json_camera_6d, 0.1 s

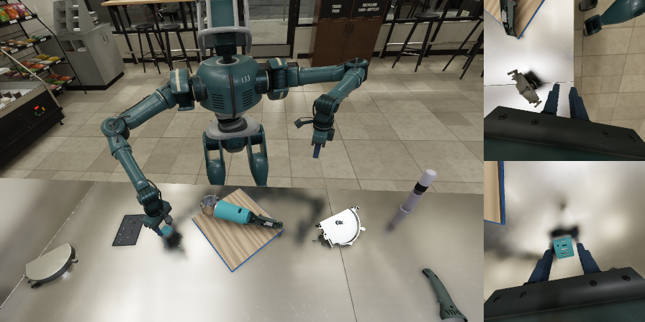R -325 281 968, 6 74 67, -41 63 -66, 47. L 293 -32 907, 5 74 67, 36 -64 68, 20. Base. Camera 1618, -6 -74 -67
{"right": {"position": [-0.325, 0.281, 0.968], "rotation": [0.910, 0.236, -0.342, -0.412, 0.625, -0.663], "gripper": 0.047}, "left": {"position": [0.293, -0.032, 0.907], "rotation": [-0.931, -0.208, 0.299, 0.361, -0.640, 0.678], "gripper": 0.020}, "base": [0.000, 0.000, 0.000]}

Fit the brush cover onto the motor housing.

{"right": {"position": [-0.325, 0.284, 0.970], "rotation": [0.909, 0.236, -0.343, -0.412, 0.625, -0.663], "gripper": 0.047}, "left": {"position": [0.293, -0.032, 0.908], "rotation": [-0.931, -0.208, 0.299, 0.361, -0.640, 0.678], "gripper": 0.020}, "base": [0.000, 0.000, 0.000]}
